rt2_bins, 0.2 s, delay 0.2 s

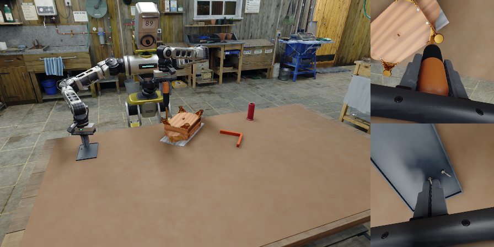R 461 -401 775, 0 0 -100, -27 -96 0, 2. L 470 37 1024, 0 0 -100, 0 -100 0, 33. Base. Camera 1610 -195 1407, -86 25 -44, 29 96 0

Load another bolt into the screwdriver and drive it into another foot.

0 128 128 132 128 128 128 255 127 127 128 128 128 128 254 128 128 128
